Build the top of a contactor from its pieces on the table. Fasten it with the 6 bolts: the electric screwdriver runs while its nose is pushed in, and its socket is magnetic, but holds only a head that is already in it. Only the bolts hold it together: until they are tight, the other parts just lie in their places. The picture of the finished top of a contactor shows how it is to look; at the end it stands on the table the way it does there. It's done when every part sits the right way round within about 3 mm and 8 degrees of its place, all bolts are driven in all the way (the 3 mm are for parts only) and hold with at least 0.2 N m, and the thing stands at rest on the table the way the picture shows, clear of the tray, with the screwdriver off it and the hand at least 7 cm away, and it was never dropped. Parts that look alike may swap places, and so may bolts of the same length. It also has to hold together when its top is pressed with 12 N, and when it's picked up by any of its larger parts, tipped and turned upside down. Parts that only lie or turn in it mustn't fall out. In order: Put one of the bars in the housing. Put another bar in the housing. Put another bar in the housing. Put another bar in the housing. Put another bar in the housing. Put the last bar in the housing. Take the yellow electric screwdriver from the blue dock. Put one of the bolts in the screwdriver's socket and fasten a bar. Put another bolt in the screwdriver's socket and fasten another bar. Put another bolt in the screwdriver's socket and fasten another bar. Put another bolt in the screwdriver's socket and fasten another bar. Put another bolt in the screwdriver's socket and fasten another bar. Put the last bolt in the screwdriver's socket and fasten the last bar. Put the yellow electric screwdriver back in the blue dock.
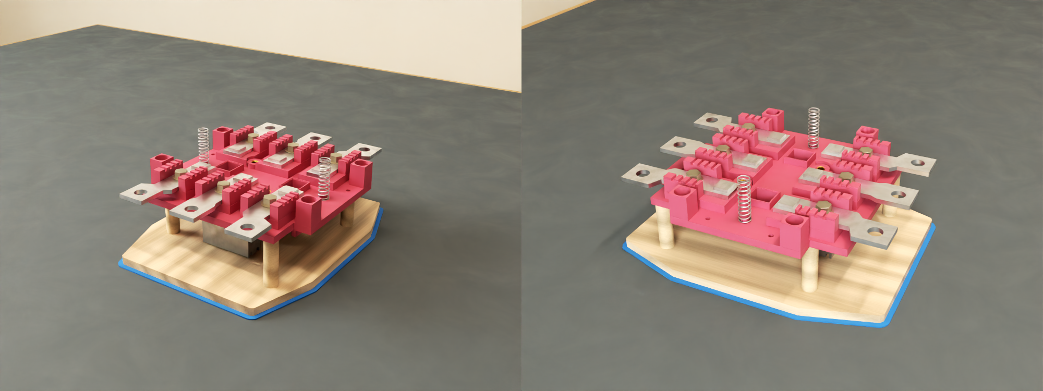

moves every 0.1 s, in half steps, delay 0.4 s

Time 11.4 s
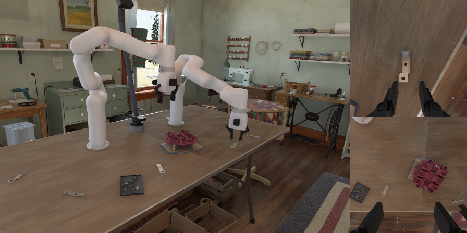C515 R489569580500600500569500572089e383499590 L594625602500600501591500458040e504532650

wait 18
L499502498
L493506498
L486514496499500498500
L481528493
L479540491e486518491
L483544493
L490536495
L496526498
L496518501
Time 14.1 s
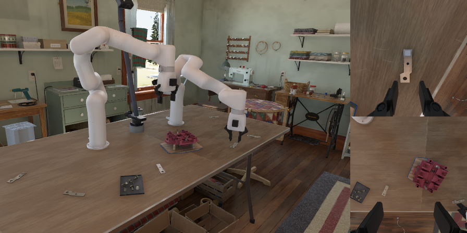C515 R489569580500600500569500572089e383499590 L591628601500600500591500458040e502533650

L498508501
hold
L502500499500500500469
hold
hold
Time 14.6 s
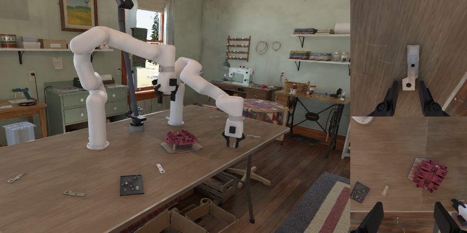C515 R489569580500600500569500572089e383499590 L588637600500600500591500458040e501537647

hold
hold
hold
hold
hold
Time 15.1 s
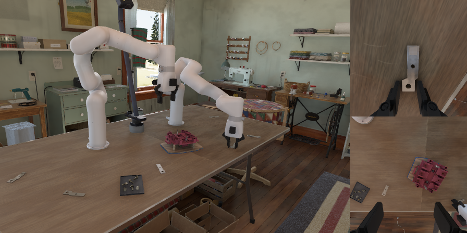C515 R489569580500600500569500572089e383499590 L588637600500600500591500458029e501537647

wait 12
L500494500
L500486500500502500500
L500474500497510500500
L497466500499522498500
L492458499499542498500
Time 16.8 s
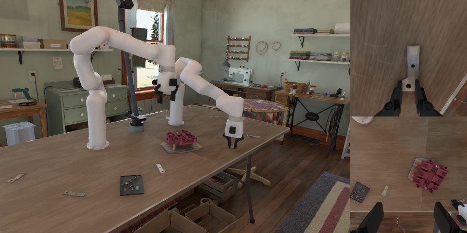C515 R489569580500600500569500572089e383499590 L589637600500600500591500458023e501537647

L485454498499562498500e491466523
L482458500497578497500
L475464498497586497500
L469466498496590495500
L465470496498592494500e492460539
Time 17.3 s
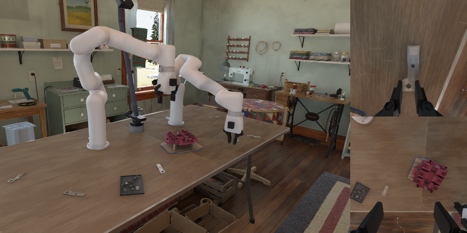C515 R489569580500600500569500572089e383499590 L587629600501600498579498439023e500532650

L462474496498592494500
L459478496499592493500
L462476499498590491500
L456480496498590491500e497468542
L458480494499592490500
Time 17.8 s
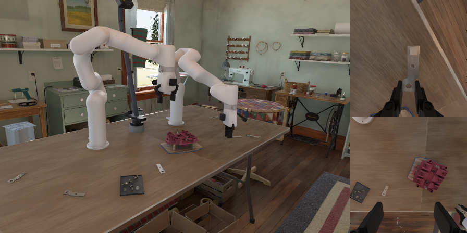C515 R489569580500600500569500572089e383499590 L580620600502600494511494401023e499520660

L459484496499590490500
L460482497499590490500
L456484498499592487500
L455486497499592487500
L455490497499592487500e510480542
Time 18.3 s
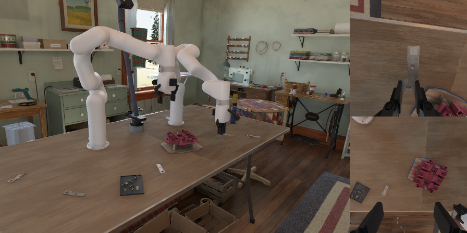C515 R489569580500600500569500572089e383499590 L569614599504599491433496426023e498511672

L458490497501588486500
L455492497500590484500
L455496497500590484500
L452502497501590483500
L455506497501586483500
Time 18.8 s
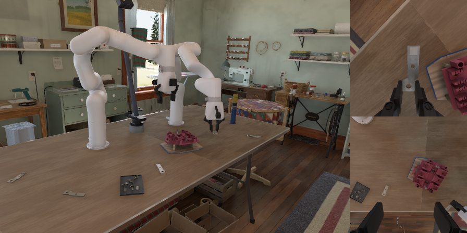C515 R489569580500600500569500572089e383499590 L558611598505599487400505501023e502504684

L456514498501580486500
L462522499501566489500
L469526498501548492500
L479524497499528493500
L490516498499512496500
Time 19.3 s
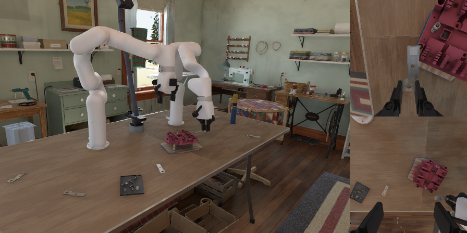C515 R489569580500600500569500572089e383499590 L546611597507598482434518573023e505501692

L496508501
hold
hold
hold
hold
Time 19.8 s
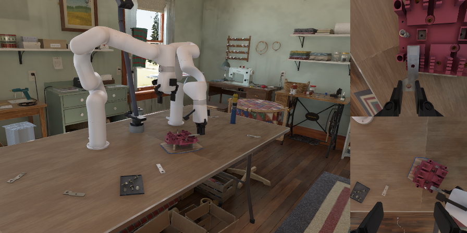C515 R489569580500600500569500572089e383499590 L540616597508598480461521590023e504502691

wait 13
L502502499
L503504497502500499500
L502506499
L499508498
L498508501
L498504504
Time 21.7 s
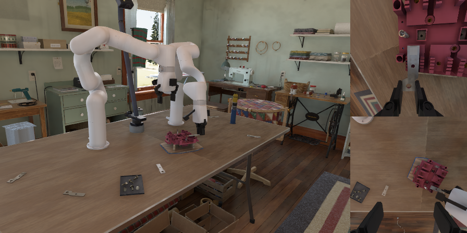C515 R489569580500600500569500572089e383499590 L540617597508598480461521589023e504502691

L500500506
L498500504
L500502503
L501506502501500502500
L500508500508500503500e487506482
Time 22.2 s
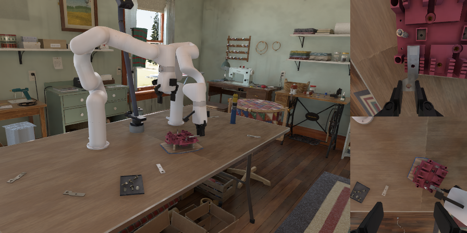C515 R489569580500600500569500572089e383499590 L540618597508598481461521590023e503502689

L500508497515500508500
L500508497521500509500
L503508497521500509500
L499506496518502508500
L500504497514500507500
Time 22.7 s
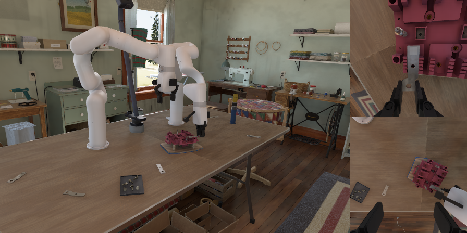C515 R489569580500600500569500572089e383499590 L540619597507599484460517590023e503503688

L500502500
L500502500
L501502502
hold
hold
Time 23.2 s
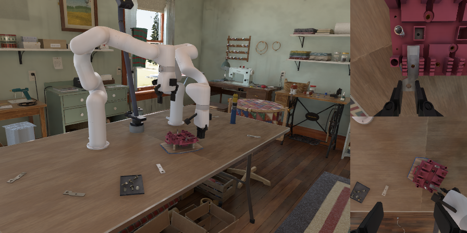C515 R489569580500600500569500572089e383499590 L540621597500600500460500592023e500507679

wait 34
L500500500500500500517
hold
hold
hold
hold
L500496500
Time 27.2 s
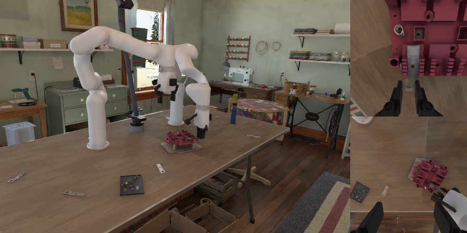C515 R489569580500600500569500572089e383499590 L540621597500600500460500591023e500507679

L500492500
L501478502500498500500
L504464502500494500500
L517450507500484500500
L531442518501472502500
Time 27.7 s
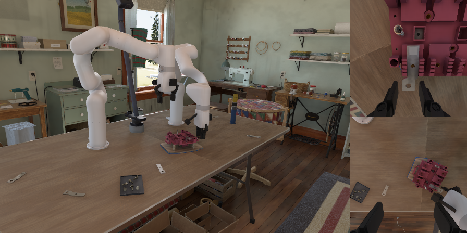C515 R489569580500600500569500572089e383499590 L540621597500600500460500592040e500507679

L551438528500460500500
L564442534500450500500
L575456544501444502500
L586468550501442502500
L590480554503442500500
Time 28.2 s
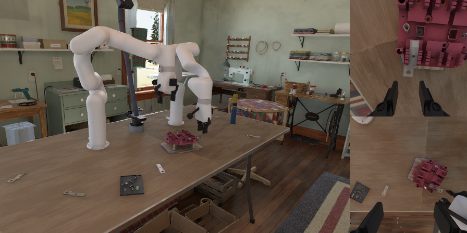C515 R489569580500600500569500572089e383499590 L543611599500600500449500586040e503504686

L593488555502442499500e507500502
L594494556500440500500
L593500555500442500500
L595506555500440500500
L594508553500440500500
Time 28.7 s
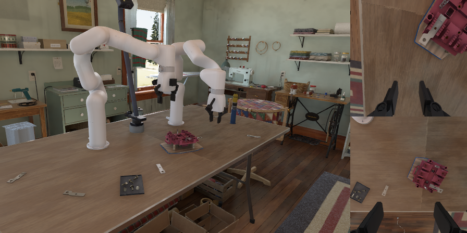C515 R489569580500600500569500572089e383499590 L564600610500600500414500551040e509501694

L594512553500442500500
L595514555502440499500e513526439
L593518555502440499500
L593520552500440500500
L591526553500442500500
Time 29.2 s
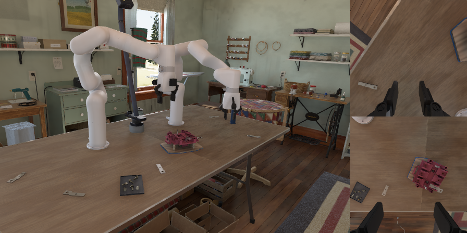C515 R489569580500600500569500572089e383499590 L588600625500600500400500499040e510503688

L587534549499442498500
L582544545499442498500e550548451
L578554544499442498500
L566560536500448500500
L554560532502456499500
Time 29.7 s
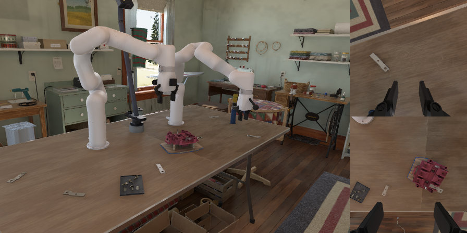C515 R489569580500600500569500572089e383499590 L613605639499600501416500446040e518511673

L535550522500468497500
L518540511499480498500
L510520505
L503508500499498498500
hold
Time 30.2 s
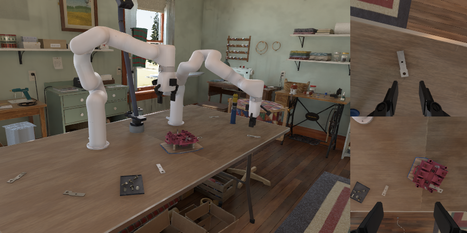C515 R489569580500600500569500572089e383499590 L632619650499600501451500413040e532524663

hold
hold
hold
hold
hold
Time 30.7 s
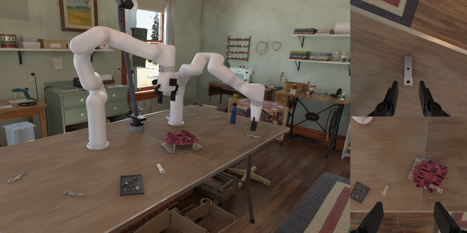C515 R489569580500600500569500572089e383499590 L634625652500600500459500409040e535527662

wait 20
L504504499
L512510495
L519524494
L526536490501498502500
L524542495
L519542494
L511536498
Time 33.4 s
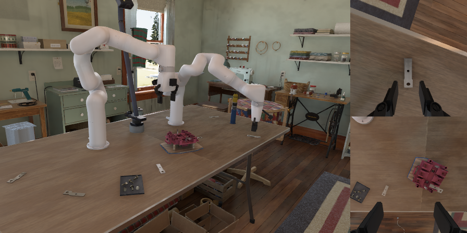C515 R489569580500600500569500572089e383499590 L636626651500600500459500409040e536528661

L503524497
L502510499500500497500e496508493
hold
hold
hold
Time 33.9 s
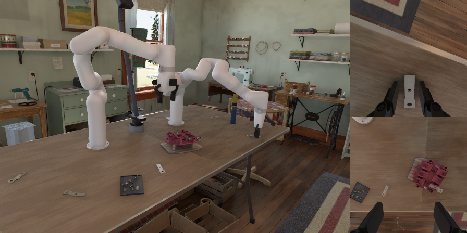C515 R489569580500600500569500572089e383499590 L641636649499600501460500408040e543536660

L500502500500500500469
hold
hold
hold
L501502504
hold
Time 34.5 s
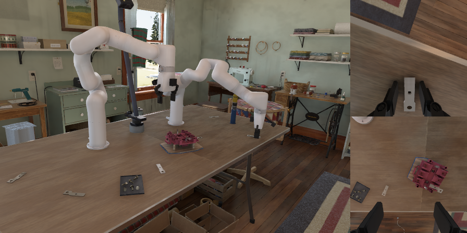C515 R489569580500600500569500572089e383499590 L641637650500600501460501408040e542537659

hold
hold
hold
hold
hold
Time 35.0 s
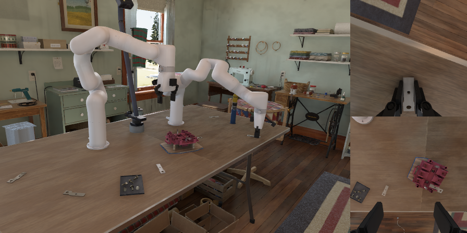C515 R489569580500600500569500572089e383499590 L641637649500600500460500408019e542537659

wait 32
R500500500500500500460
R504502502502506499460 L500500500
R508504506506516495460 L500496500
R518510511513532491460 L497482500498500501500
R529514518524550487465 L496464498497500503500
R541520523532566485500 L492446497492502507500
R549522526539576484500 L479436491485506513500
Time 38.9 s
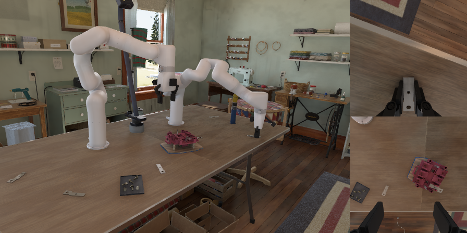C515 R490569580500600500570500571084e383499590 L641637649500600501460501408019e542537659

R551524528546580489500 L466424485476508521500
R548522527552580492500 L448420476471508528500e500456543
R551522528556580497500 L431422467465510533500
R551520528558576500500 L421428460461512534500
R551522528562572504500 L416440464459510533500
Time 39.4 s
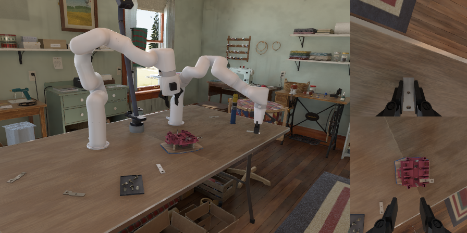C515 R498573585515597519594480529040e384499590 L638627649495600495458494409019e541531663

R552524526565568507500 L409450460458510534500
R555524527569564512500 L406456459458510534500
R552522526571558515500 L403460462457510532500e491480526
R551520525577554518500 L399460458455508531500
R551520528579548521500 L401464456455508531500
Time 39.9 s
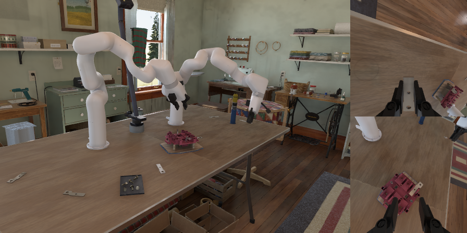C515 R511578592539581545586485452040e389499589 L620608640469589467458456421019e540519674

R551518528582544524500 L402466455455508531500
R549520532585538527500 L401470453454506529500
R550514530586532529500 L403472452454504529500
R550516530589526532500 L404478451454504529500
R549510529583520528500 L414482453459504525500e502508487
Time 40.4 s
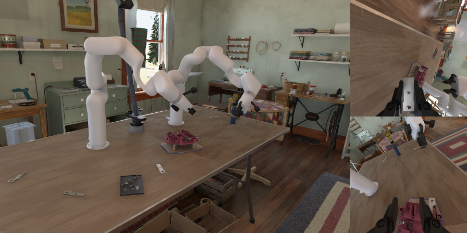C515 R525584599556552564549541423040e404500590 L596598630445559442470420448019e537513682

R545512530576514527500 L421484455464502523500
R535504525560508520500 L440488465473500518500
R524504519540504513500 L462496477482500513500
R515500511524502506500 L481498487490500506500
L492498494
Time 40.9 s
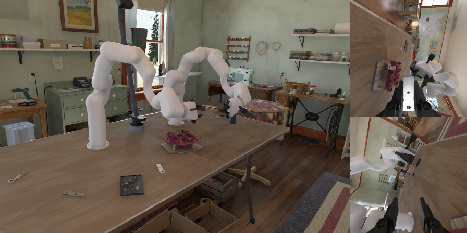C515 R538588607566516574512594469040e424506589 L571591617432518429490402485019e536512683

L499498498
R502500499500500500500
hold
hold
hold
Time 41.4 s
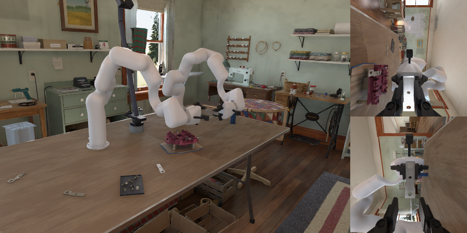C515 R543589611568500574500600501040e432511589 L562590612431501428499400500019e537513681

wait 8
R500500503
R504502507
R512504514500498500500
R520504520502496499500
R520502520502496499500
R516500521e513510512
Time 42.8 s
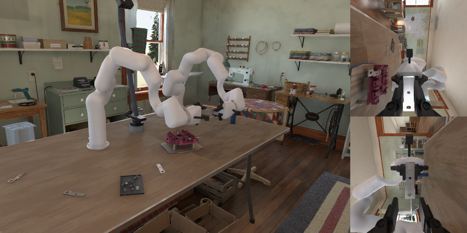C515 R544589611568500574500600501040e432511589 L562589611431501428499400499019e537513681

R512500514
R508502509
R505500503499500498500
R501500504
hold
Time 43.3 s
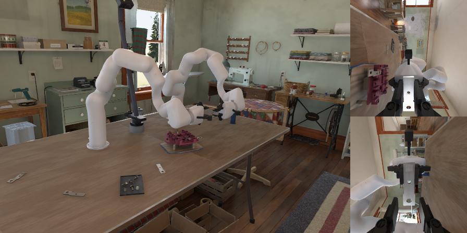C515 R547589616566499575501600501040e436514590 L561589611431501428499400499019e537513681

R499502498501500502469
hold
R500500500500500500500
hold
hold
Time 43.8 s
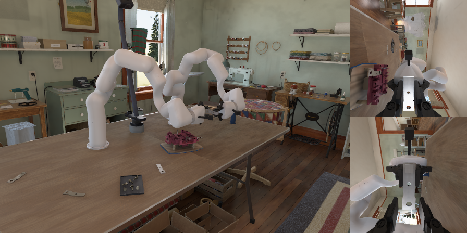C515 R549589617565499576501600501040e437514591 L562589612431501428499400499019e537513681

hold
hold
hold
R500500500
hold
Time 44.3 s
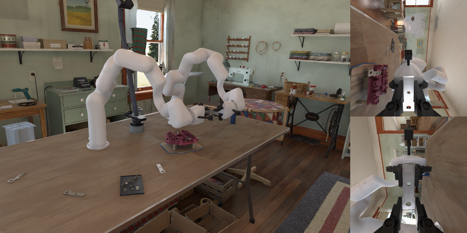C515 R549589617566498576501600501023e437514591 L562589612431501428499400499019e537513681

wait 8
L500500500500500500521
hold
hold
hold
hold
hold
hold
R496500495 L505500503
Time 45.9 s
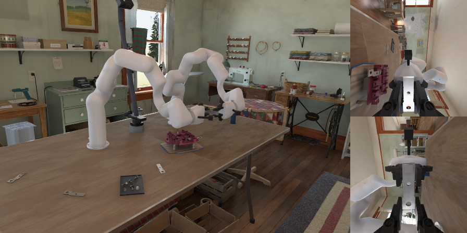C515 R549590617565498576501600501023e437514591 L562589611431501428499400499031e537513681

R491500489498500501500 L509500511
R482500479493500501500 L511498525504500502500
R471500472486496502500 L507496542508500501500
R459504464473494502500 L497492564518498500500
R448510458461490504500 L489492581528498499500
R439510457450484506500 L482492595536498498500
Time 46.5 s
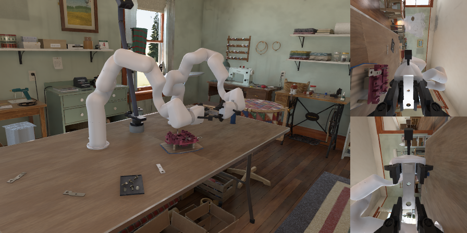C515 R548590616566499576501600501023e436514590 L562589612431501428499400499040e537514681

R432512456443480510500 L480492605540496497500
R429514461440478510500 L481496606541494499500
R427518465438474511500 L482500611543494497500
R428520469441470511500 L487506610543494497500
R428520475442468513500 L492508610541490496500
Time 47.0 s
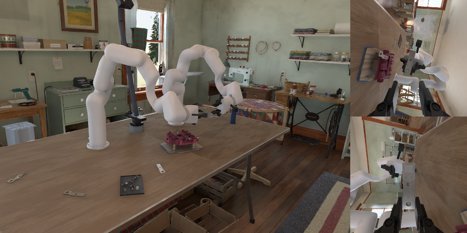C515 R536592607560522577499596473023e426507589 L561588630432515428500402480040e530506693

R428524475445466513500 L494510612541490496500
R429526477447462515500 L495508616541488496500
R429534477449460518500 L498508613541486496500
R430538481450460519500 L501510611541484496500
R433546484452458521500 L504512611542484493500
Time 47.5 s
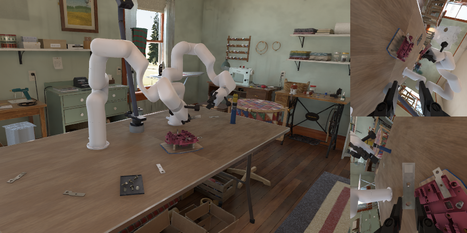C515 R517596598539565566503570429023e409501590 L557588659438541433502416446040e513499717

R442550485457460521500 L504514611540484494500e440516523
R453554488467466520500 L506514611539482493500
R465552493476474515500 L511516613537480491500
R477540498487486509500 L512518609537480491500
R489526499493492504500 L515524612537478491500
